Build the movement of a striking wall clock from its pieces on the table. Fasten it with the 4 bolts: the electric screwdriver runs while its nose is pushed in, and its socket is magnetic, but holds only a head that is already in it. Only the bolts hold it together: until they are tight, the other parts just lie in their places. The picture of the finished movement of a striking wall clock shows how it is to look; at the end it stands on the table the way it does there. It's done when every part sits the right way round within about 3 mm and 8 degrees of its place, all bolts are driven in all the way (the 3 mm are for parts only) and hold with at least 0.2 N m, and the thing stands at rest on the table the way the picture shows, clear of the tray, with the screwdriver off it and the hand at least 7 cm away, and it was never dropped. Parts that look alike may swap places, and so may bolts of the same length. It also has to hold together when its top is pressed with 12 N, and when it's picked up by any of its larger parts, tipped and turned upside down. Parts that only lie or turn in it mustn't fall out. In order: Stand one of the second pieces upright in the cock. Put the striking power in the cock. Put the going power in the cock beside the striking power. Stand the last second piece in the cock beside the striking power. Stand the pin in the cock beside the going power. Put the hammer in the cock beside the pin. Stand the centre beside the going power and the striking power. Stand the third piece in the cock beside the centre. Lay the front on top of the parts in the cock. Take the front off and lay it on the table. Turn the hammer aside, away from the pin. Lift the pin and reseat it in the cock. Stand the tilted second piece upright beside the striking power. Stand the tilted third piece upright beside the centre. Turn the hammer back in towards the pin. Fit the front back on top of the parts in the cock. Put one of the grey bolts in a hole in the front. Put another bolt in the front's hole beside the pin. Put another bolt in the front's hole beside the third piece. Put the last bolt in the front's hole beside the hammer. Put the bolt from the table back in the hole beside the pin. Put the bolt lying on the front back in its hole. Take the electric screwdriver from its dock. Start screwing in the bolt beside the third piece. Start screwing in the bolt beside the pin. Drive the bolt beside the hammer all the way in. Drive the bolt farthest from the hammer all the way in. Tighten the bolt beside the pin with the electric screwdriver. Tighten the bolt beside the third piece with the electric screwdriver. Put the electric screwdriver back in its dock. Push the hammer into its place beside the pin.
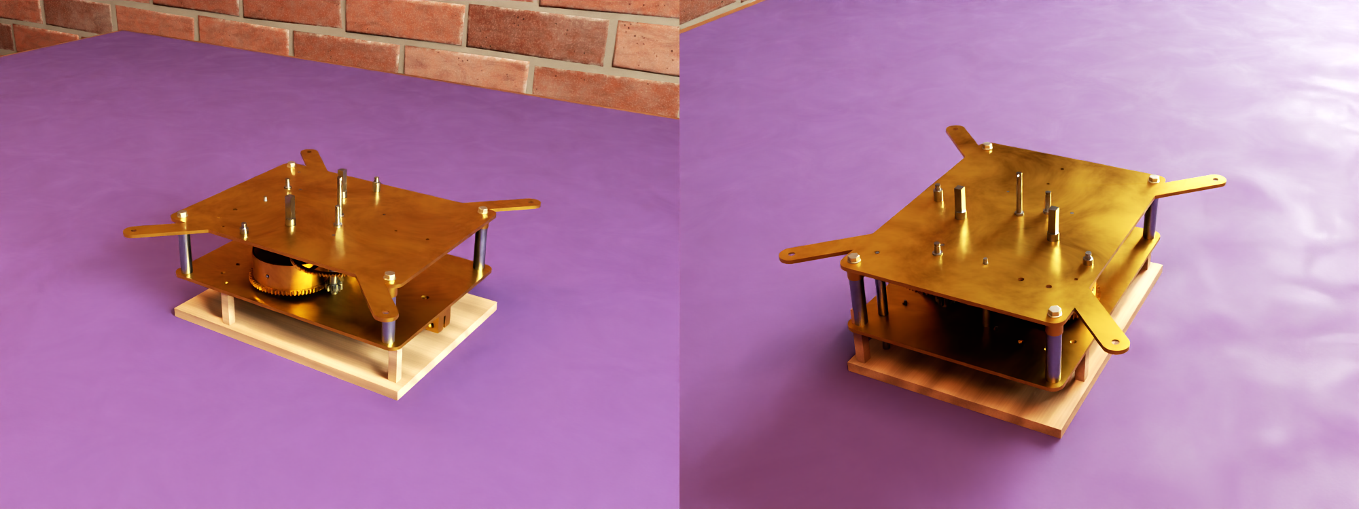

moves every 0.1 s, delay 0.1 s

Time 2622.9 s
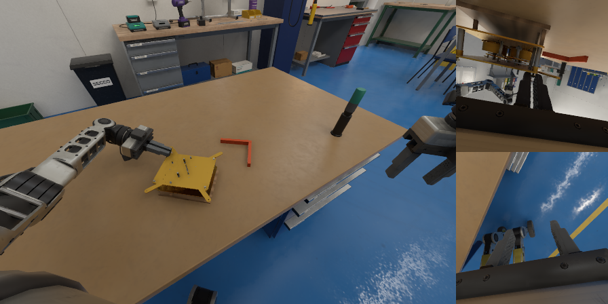C545 R596573303500600500597500476060e626532239 L451602351593532484517500599006e406571289 E514545

L501501500
hold
hold
hold
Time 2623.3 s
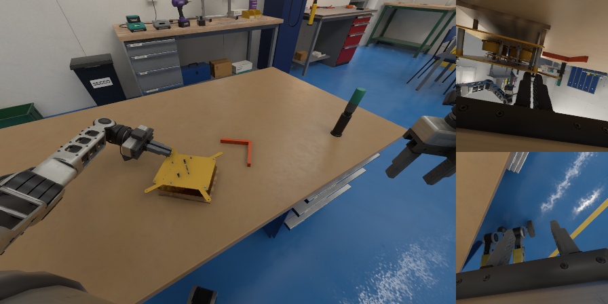C545 R596573303500600500597500476060e626532239 L451602351593532484517500599006e406571289 E514545

hold
hold
hold
hold
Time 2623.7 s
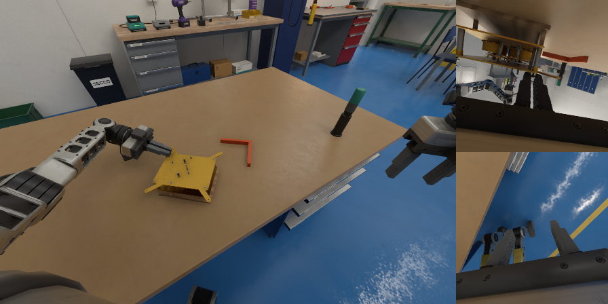C545 R596573303500600500597500476060e626532239 L451602351593532484517500599006e406571289 E514545

L501501501
L500501501
hold
L499501501
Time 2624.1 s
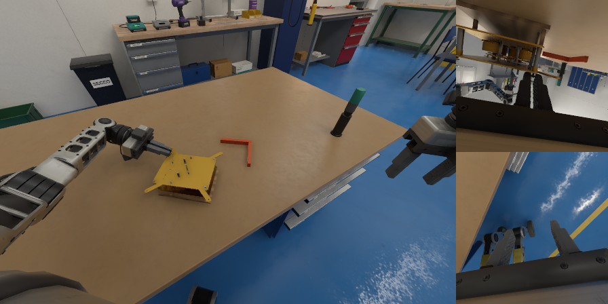C545 R596573303500600500597500476060e626532239 L451602351593532483517501598006e406571290 E514545

L498502500
hold
L498502500
L498502499
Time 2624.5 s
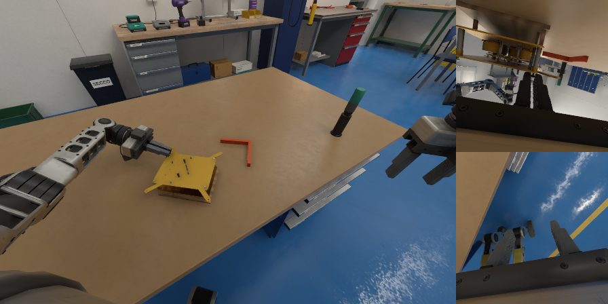C545 R596573303500600500597500476060e626532239 L451602351593531483517500598006e406571290 E514545

L499502498
hold
L500502498
L501502498
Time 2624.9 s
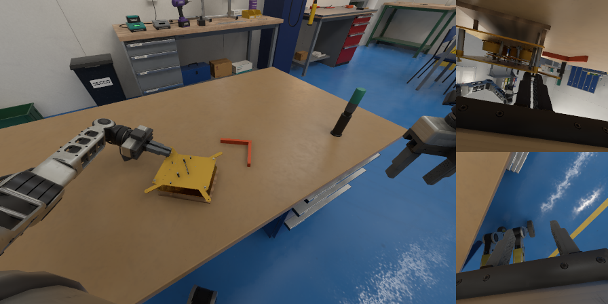C545 R596573303500600500597500476060e626532239 L451602351594532484517500599006e406571289 E514545

L502502499
L503502500
L502502501
L501501501
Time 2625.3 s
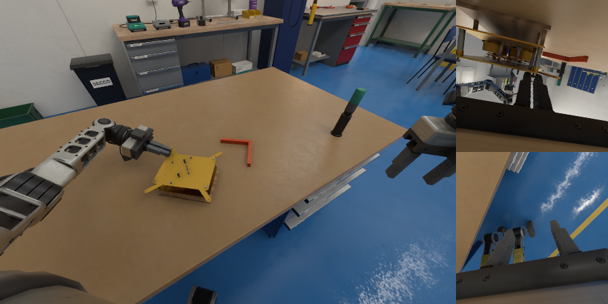C545 R596573303500600500597500476060e626532239 L451602351593532484517500599006e406571289 E514545

L500501502
L499502502
L498502502
hold
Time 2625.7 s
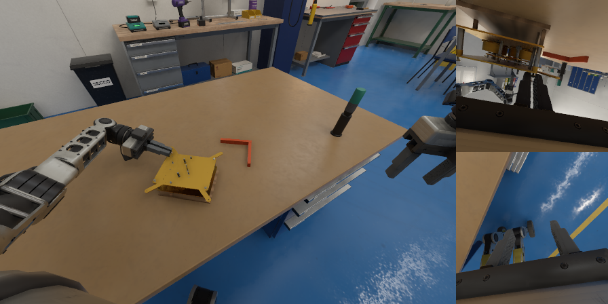C545 R596573303500600500597500476060e626532239 L451602351593532483518501598006e406571290 E514545

L497502501
L497501500
hold
L497501500
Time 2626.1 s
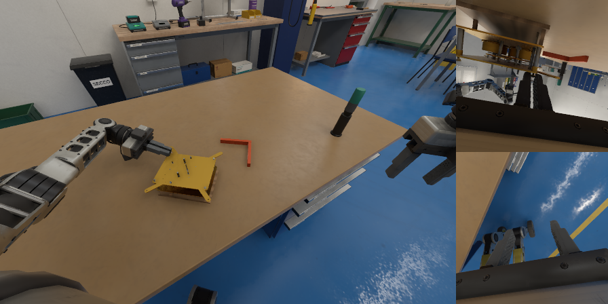C545 R596573303499600500597500476060e626532239 L451602351593531483518500598006e406571290 E514545

hold
hold
hold
hold
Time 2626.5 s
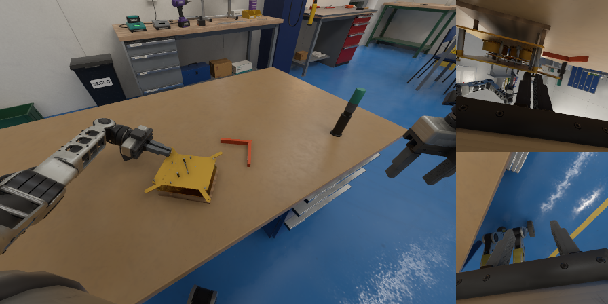C545 R596573303500600500597500476060e626532239 L451602351593531483518500598006e406571290 E514545

hold
L498501499
L499501499
L500501499
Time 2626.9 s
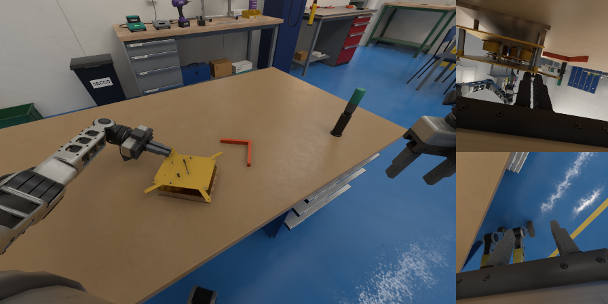C545 R596573303500600500597500476060e626532239 L451602351593532483517500598006e406571289 E514545

L501501498
L502501499
hold
L503502500
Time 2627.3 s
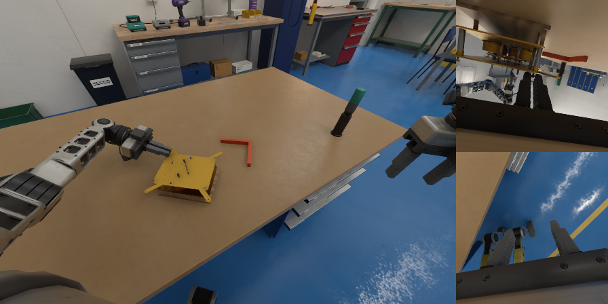C545 R596573303500600500597500476060e626532239 L451602351593532484517500599006e405571289 E514545

hold
L503502501
L502501502
L501501502
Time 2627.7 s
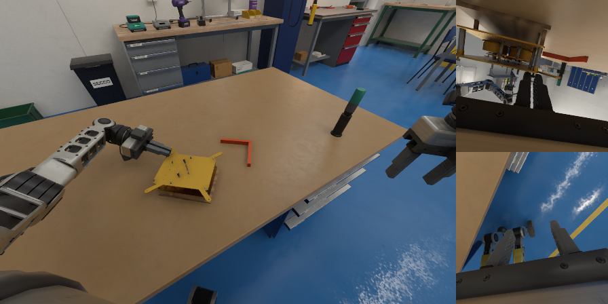C545 R596573303500600500597500476060e626532239 L451602351593532484517500599006e406571289 E514545

L500501502
L499501502
hold
L499502501
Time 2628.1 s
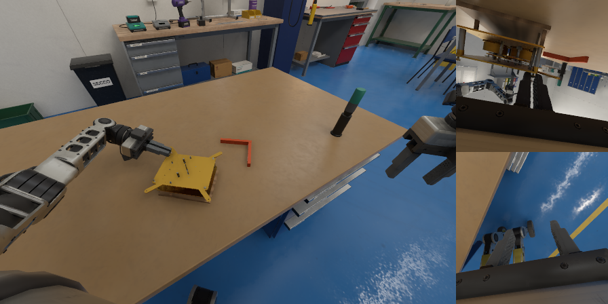C545 R596573303500600500597500476060e626532239 L451602351593532483518501598006e406571290 E514545

hold
L500501499
hold
L501501499
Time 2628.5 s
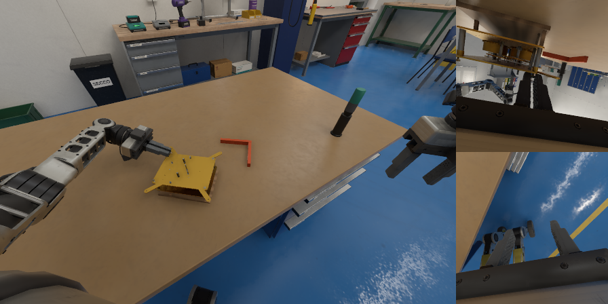C545 R596573303500600500597500476060e626532239 L450602351593532484517500599006e406571289 E514545

hold
L502501499
L503501499
L503501500
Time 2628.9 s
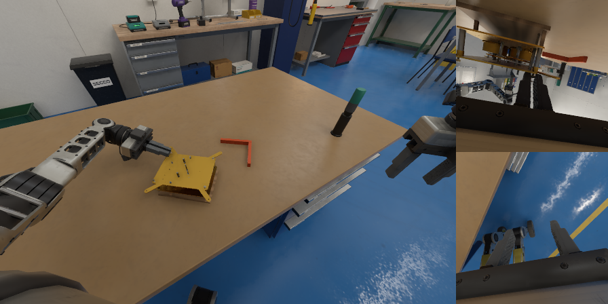C545 R596573303500600500597500476060e626532239 L451602351593532484517500599006e406571289 E514545

L503501500
hold
hold
hold
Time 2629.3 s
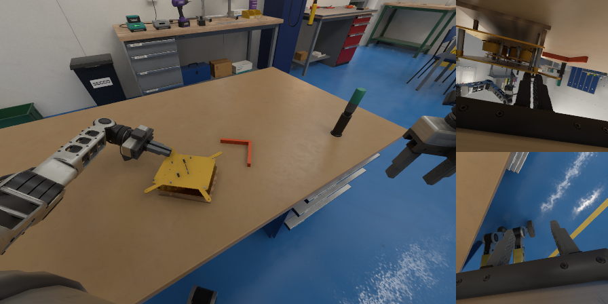C545 R596573303500600500597500476060e626532239 L451602351593532484517500599006e406571289 E514545

hold
hold
hold
L500500501
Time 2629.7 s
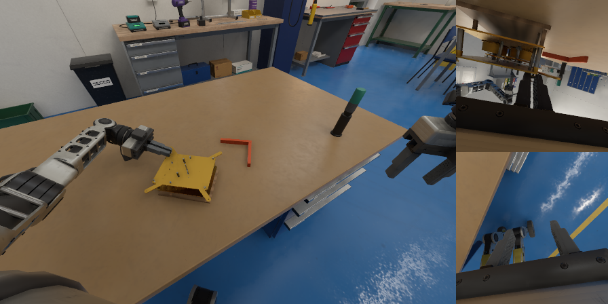C545 R596573303500600500597500476060e626532239 L451602351593532484517500599006e406571289 E514545

L500499501
L499497501
L499495500
L499492500
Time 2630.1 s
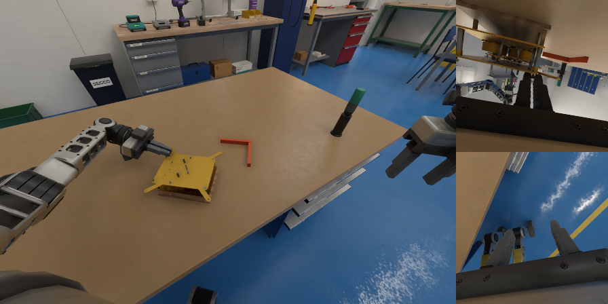C545 R596573303500600499597500476060e626532239 L451602351593532483518501598006e406571289 E514545

L499490501
L499487502
L499483501
L499479501
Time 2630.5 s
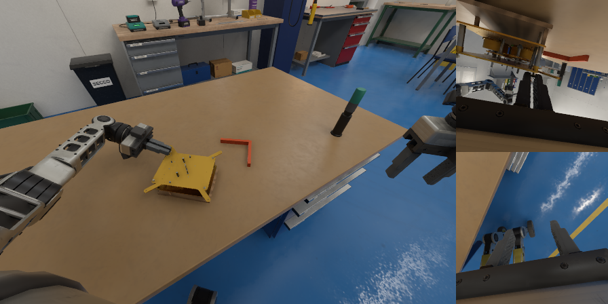C545 R596573303500600499597500476060e626532239 L451600351593533483518501598006e405571289 E514545

L498477501
L498483502
hold
hold
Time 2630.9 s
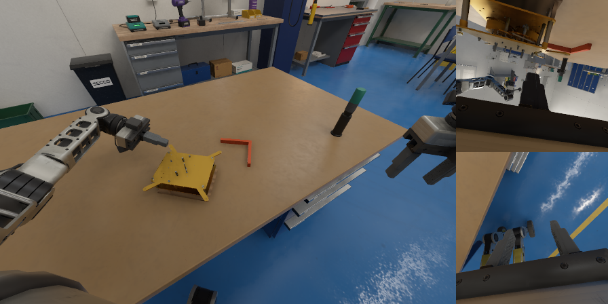C545 R596573303500600500597500476060e626532239 L451592351593532484517500599000e403569288 E514545

L500500500
hold
hold
hold
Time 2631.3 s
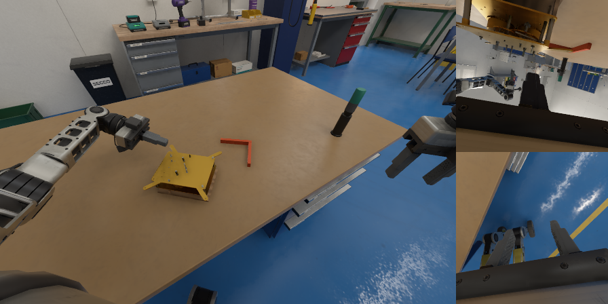C545 R596573303500600500597500476060e626532239 L451592351593532484517500599000e403569288 E514545

hold
hold
hold
hold
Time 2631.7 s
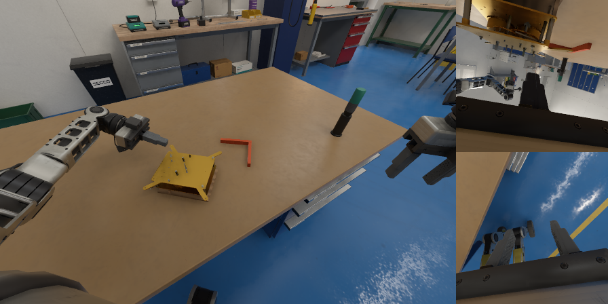C545 R596573303500600500597500476060e626532239 L451592351593532484517500599000e403569288 E514545

hold
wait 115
L500500500500500500540
L500500500500500500540
L500500500500500500540
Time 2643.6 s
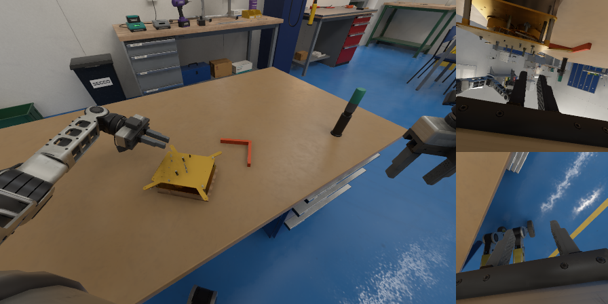C545 R596573303500600500597500476060e626532239 L451592351593532484517500599033e403569288 E514545

L500500500500500500540
L500500500500500500540
L500500500500500500520
hold
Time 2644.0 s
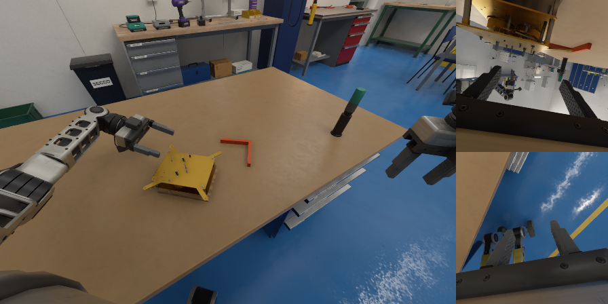C545 R596573303500600500597500476060e626532239 L451592351593532484517500599100e403569288 E514545

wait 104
L500500500500500500470
hold
hold
hold
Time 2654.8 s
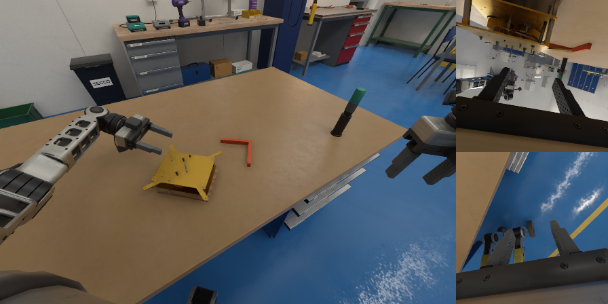C545 R596573303500600500597500476060e626532239 L451592351593532484517500599070e403569288 E514545

L500500500500500500470
hold
hold
hold
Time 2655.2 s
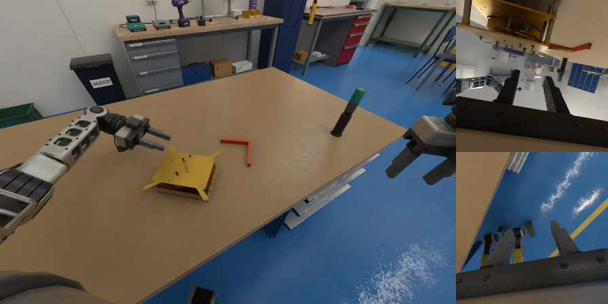C545 R596573303500600500597500476060e626532239 L451592351593532484517500599040e403569288 E514545

L501502499500500500485
L503507497
L505512494500500500491
L505513493
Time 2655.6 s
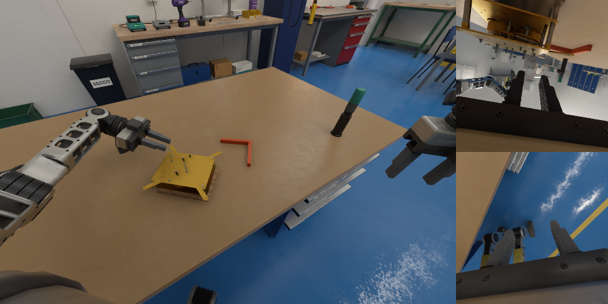C545 R596573303500600500597500476060e626532239 L452594350593532484517500599016e403569288 E514545

L505511495
L503508497
L501507499
L500506500
